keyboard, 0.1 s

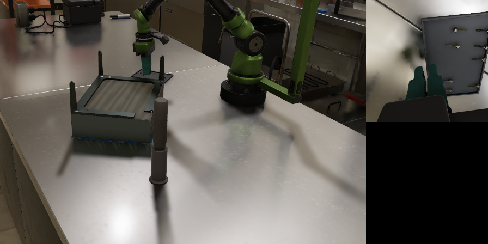R -112 564 1575, 9 100 0, 23 -2 97, 7. Camera 604, 2 44 90, 100 -5 0

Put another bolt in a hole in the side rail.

> a1 r1 s1 q3 l2
